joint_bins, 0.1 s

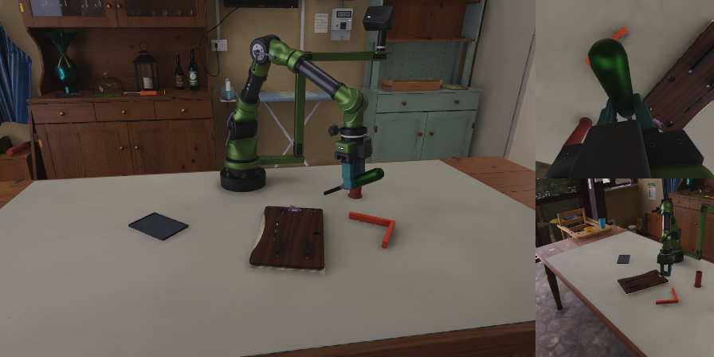R joints -19 28 21 92 -28 67 -4, 377 277 137, 4 7 -100, 48 -87 -4, 32. Camera 1257 -93 507, -92 14 -36, 15 99 0

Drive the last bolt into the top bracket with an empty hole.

127 132 124 124 128 130 138 1
